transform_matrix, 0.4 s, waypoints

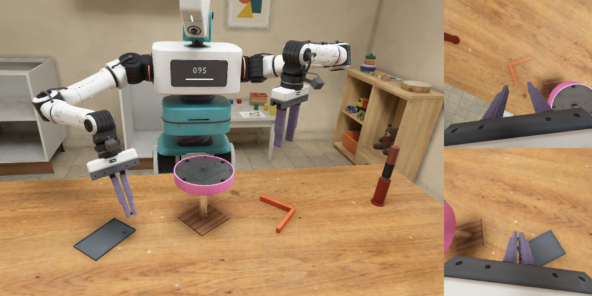R 526 -232 104, 34 26 -90, 24 -95 -19, 6. L 440 230 269, 0 0 -100, 59 -81 0, 52. Base. Camera 1258 -123 655, -88 17 -44, 17 98 4
right matrix: 0.909 0.242 0.340 0.526 0.154 -0.952 0.265 -0.232 0.388 -0.188 -0.902 0.104; gripper: 0.006
left matrix: 0.810 0.587 0.001 0.440 0.587 -0.810 0.000 0.230 0.000 0.001 -1.000 0.269; gripper: 0.052
base: 0.000 0.000 0.000

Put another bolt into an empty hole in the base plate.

right matrix: 0.730 0.557 0.395 0.528 0.298 -0.781 0.549 -0.172 0.614 -0.283 -0.736 0.156; gripper: 0.000
left matrix: 0.810 0.587 0.000 0.440 0.587 -0.810 0.000 0.230 0.000 0.000 -1.000 0.268
